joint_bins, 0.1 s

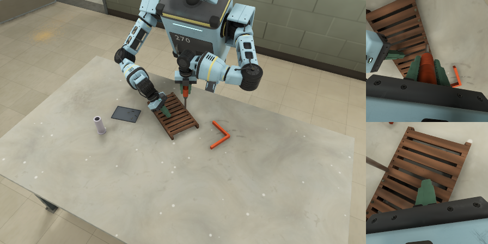R joints 68 21 -63 94 68 -65 146, 468 32 40, 1 61 -79, 100 0 0, 0. L joints 105 32 -85 123 -96 94 -65, 376 95 168, 0 -1 -100, -41 91 0, 30. Torso joints 429. Base. Camera 1301 524 1118, -58 -28 -76, -43 90 0

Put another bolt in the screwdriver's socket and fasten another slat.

128 128 128 128 128 128 128 0 128 128 128 128 127 128 128 0 128 128 128 128
